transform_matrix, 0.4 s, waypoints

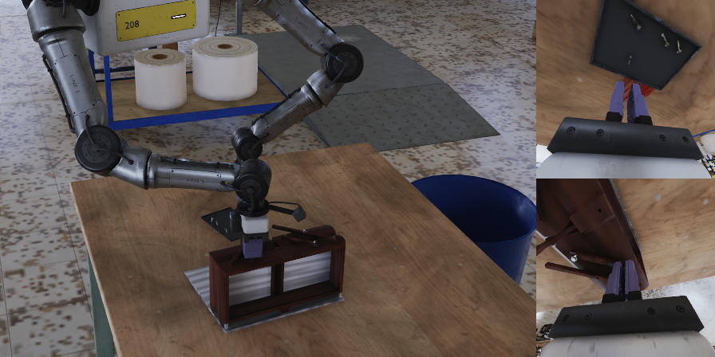R 513 -15 186, 0 0 -100, 90 -43 0, 5. L 143 222 63, 0 0 -100, -97 -24 0, 10. Base. Camera 1778 -906 1174, -71 52 -46, 58 81 2
right matrix: 0.428 0.904 0.004 0.513 0.904 -0.428 0.002 -0.015 0.004 0.003 -1.000 0.186; gripper: 0.005
left matrix: 0.243 -0.970 0.003 0.143 -0.970 -0.243 0.004 0.222 -0.003 -0.004 -1.000 0.063; gripper: 0.010
base: 0.000 0.000 0.000

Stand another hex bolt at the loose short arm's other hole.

right matrix: 0.429 0.903 0.003 0.513 0.903 -0.429 0.001 -0.015 0.003 0.002 -1.000 0.188; gripper: 0.000
